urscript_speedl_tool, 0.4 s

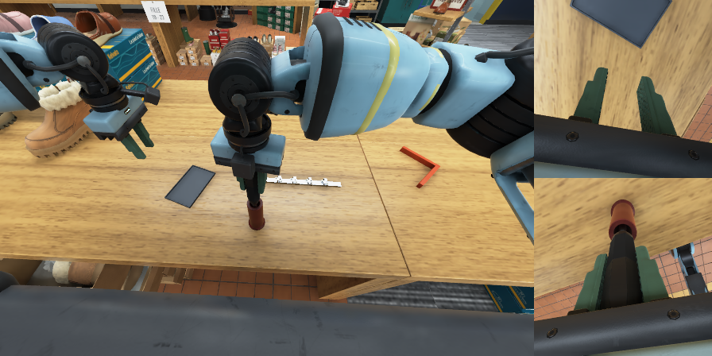R -30 310 217, -1 100 -2, 98 1 -22, 27. L -311 321 337, 0 100 0, -8 0 -100, 32. Base. Camera 1262, 0 80 60, 100 0 0

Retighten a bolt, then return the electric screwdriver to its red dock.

speedl(in_tool([0.001, 0.001, 0.053, 0.00, 0.00, 0.00]), a=5) # right
rq_move(255) # right
speedl(in_tool([0.000, 0.000, 0.000, 0.00, 0.00, 0.00]), a=5) # left
rq_move(180) # left
set_base([0.000, 0.000, 0.000])
